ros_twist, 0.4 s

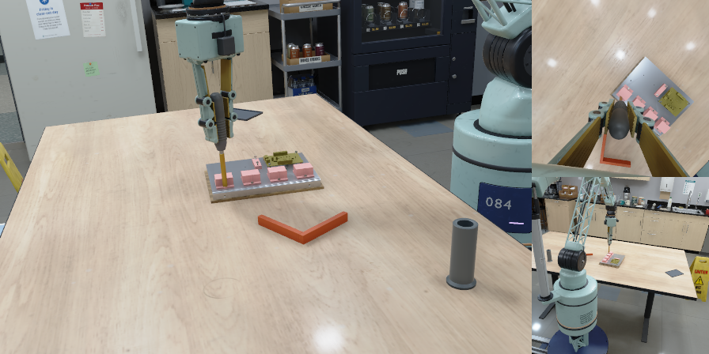R 426 -589 167, 0 0 -100, -93 36 -1, 31. Base. Camera 1488 57 550, -83 -42 -38, -43 90 -6

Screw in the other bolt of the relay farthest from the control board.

twist: {linear: {x: -0.003, y: 0.001, z: 0.030}, angular: {x: 0.00, y: 0.00, z: 0.04}}
gripper: {position: 0.000}
cmd_vel: {linear: {x: 0.000, y: 0.000}, angular: {z: 0.000}}
